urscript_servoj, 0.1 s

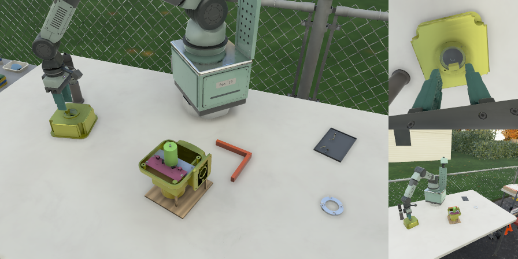R joints -1 53 -12 93 16 36 13, 521 -96 104, -1 0 -100, 55 84 0, 39. Camera 514 995 810, -32 -69 -65, -91 42 0
servoj([-0.0171, 0.9277, -0.2073, 1.6249, 0.2872, 0.6252, 0.2341])
rq_move(150)

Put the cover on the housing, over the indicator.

servoj([-0.0157, 0.9314, -0.2056, 1.6245, 0.2876, 0.6206, 0.2320])
